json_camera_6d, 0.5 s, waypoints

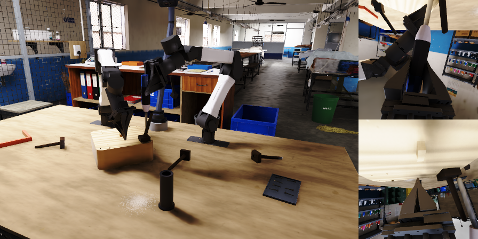R -210 69 958, 38 90 -22, 78 -18 60, 0. L -130 -103 949, -78 54 -32, 53 28 -80, 34. Camera 1220, 2 -95 -30
{"right": {"position": [-0.210, 0.069, 0.958], "rotation": [-0.500, 0.400, 0.768, 0.781, -0.176, 0.600], "gripper": 0.000}, "left": {"position": [-0.130, -0.103, 0.949], "rotation": [0.345, 0.793, 0.502, 0.528, 0.279, -0.802], "gripper": 0.034}}

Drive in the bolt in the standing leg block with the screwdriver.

{"right": {"position": [-0.210, 0.069, 0.958], "rotation": [-0.498, 0.406, 0.766, 0.781, -0.174, 0.599], "gripper": 0.000}, "left": {"position": [-0.127, -0.101, 0.951], "rotation": [0.344, 0.795, 0.500, 0.531, 0.275, -0.802], "gripper": 0.024}}
